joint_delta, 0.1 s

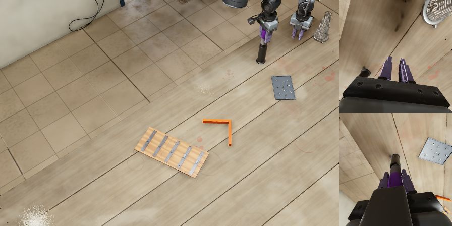R joints 92 -15 -116 92 -63 1 116, 325 119 167, 0 0 -100, 98 -17 0, 34. L joints 71 57 -103 109 -65 -19 72, 381 299 103, 0 0 -100, 91 41 0, 22. Torso joints 661. Base. Camera 1248 -1020 1563, -50 30 -81, 59 80 -7

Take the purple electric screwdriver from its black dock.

R509503510508492504504466 L500500500499500501500500
